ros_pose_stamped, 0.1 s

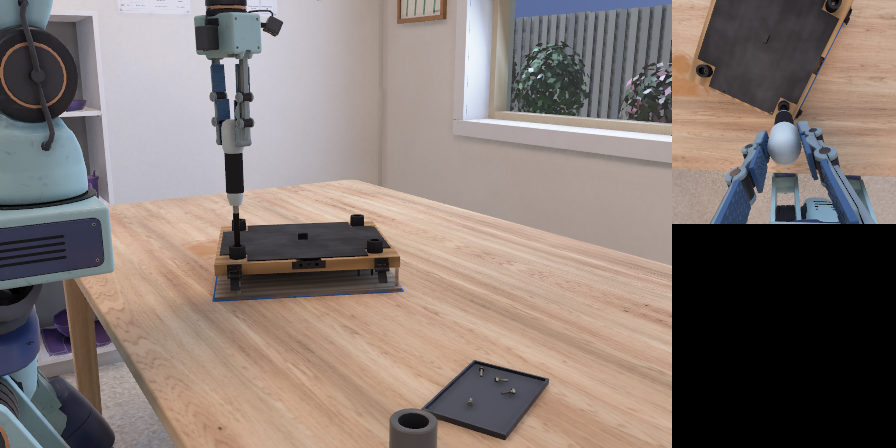R 349 144 270, 1 0 -100, 30 -95 0, 36. Base. Camera -43 -867 375, 48 84 -24, 87 -50 -1
pose: {position: {x: 0.3486, y: 0.1439, z: 0.2702}, orientation: {x: 0.988, y: 0.152, z: 0.005, w: 0.001}}
gripper: {position: 0.0357}
base: {forward: 0.0000, left: 0.0000, turn_left: 0.000}

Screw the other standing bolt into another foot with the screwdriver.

pose: {position: {x: 0.3482, y: 0.1453, z: 0.2702}, orientation: {x: 0.988, y: 0.152, z: 0.005, w: 0.003}}
gripper: {position: 0.0261}
base: {forward: 0.0000, left: 0.0002, turn_left: 0.000}
